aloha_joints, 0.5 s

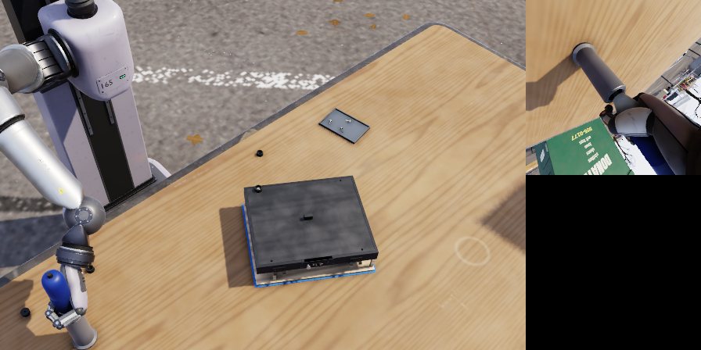R joints 134 32 13 84 -113 -53 9, 590 -433 889, -4 -95 -32, 88 11 -45, 0, tips 33 51 87, 16 30 66, 4 29 66, -7 25 62. Torso joints 624. Base. Camera 1144 -427 1788, -48 43 -77, 66 75 1
[2.344, 0.567, 0.226, 1.475, -1.965, -0.920, 0.157, 0.00, 0.033, 0.051, 0.087, 0.016, 0.030, 0.066, 0.004, 0.029, 0.066, -0.007, 0.025, 0.062, 0.624, 0.000, 0.000, 0.000]

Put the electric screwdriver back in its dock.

[2.336, 0.570, 0.225, 1.467, -1.965, -0.912, 0.157, 0.00, 0.029, 0.062, 0.081, 0.017, 0.038, 0.042, 0.006, 0.036, 0.042, -0.007, 0.035, 0.038, 0.624, 0.000, 0.000, 0.000]
